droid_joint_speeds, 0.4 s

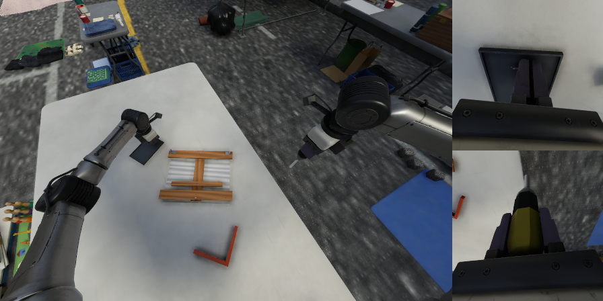R joints 93 57 -82 122 97 -98 36, 431 -250 294, 0 0 -100, 50 -87 0, 32. L joints 55 37 -57 61 61 -85 -20, 625 369 20, 1 1 -100, -61 -80 -1, 2. Torso joints 304. Base. Head 0 62. Camera 224 0 674, 47 0 -88, 0 -100 0

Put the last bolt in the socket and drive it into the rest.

[0.00, 0.00, 0.00, 0.00, 0.00, 0.00, 0.00, 1.00, -0.01, 0.01, 0.00, 0.02, 0.00, 0.00, 0.01, 0.82, 0.000, 0.000, 0.000, 0.000, 0.00, 0.00]
